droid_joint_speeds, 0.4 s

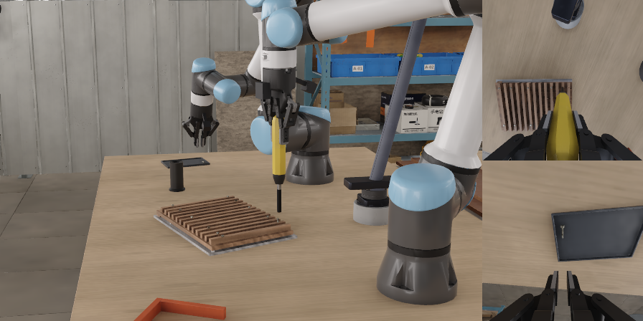R joints -58 4 139 160 98 23, 375 -734 73, 4 -31 -95, 99 13 0, 12. L joints 40 -15 117 102 89 -120, 260 77 249, -2 -1 -100, -35 94 0, 29. Camera 569 1569 539, -14 -96 -23, -99 15 0

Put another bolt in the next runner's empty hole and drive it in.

[0.00, 0.00, 0.00, 0.00, 0.00, 0.00, 0.85, -0.02, 0.01, 0.04, 0.05, 0.00, -0.02, 0.77]
